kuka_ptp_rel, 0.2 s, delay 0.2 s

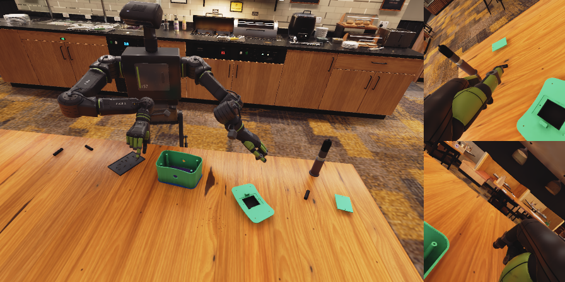R joints 80 19 -100 121 17 -108 108, 471 -37 130, 41 -8 -91, 89 -18 42, 38, tips 17 12 124, 15 87 128, 6 44 75, -10 40 67, -22 39 60. L joints 69 32 -43 68 17 -115 89, 600 394 178, 4 0 -100, -11 -99 0, 0, tips 65 -96 80, 23 -81 105, 5 -84 111, -13 -78 106, -31 -69 91. Torso joints 359. Base. Camera 1233 146 748, -80 13 -59, 12 99 5

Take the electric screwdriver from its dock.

R: GRIP(69.3)
R: SET_thumb({thumb_x -0.2, thumb_y -2.0, thumb_z -1.2})
R: SET_index({index_x -0.1, index_y 2.2, index_z -0.8})
